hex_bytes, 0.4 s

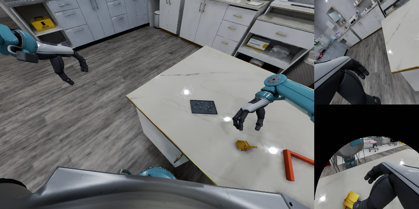R 413 447 183, -3 68 -73, -100 0 3, 61, tips 15 9 124, 21 85 125, 4 85 125. L -304 265 322, -1 100 0, -27 0 -96, 60, tips 15 -9 124, 21 -85 125, 5 -84 125. Base. Camera 537, 0 82 57, 100 0 0

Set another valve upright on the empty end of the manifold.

77D7DD8E07DD8038235C58008008008008008008008008008008008008008008005E8800800800800800800800800800800800800
